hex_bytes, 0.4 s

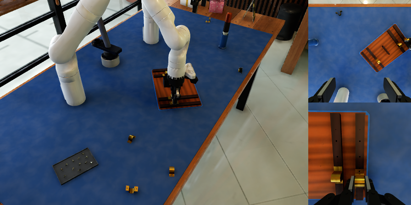R 94 802 858, 1 100 0, 13 0 -99, 18. L 208 503 1151, 0 100 0, -55 0 -83, 85. Camera 1617, 0 70 72, 100 0 0

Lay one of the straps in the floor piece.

80B7F0877800800800DA3800800800800800800000
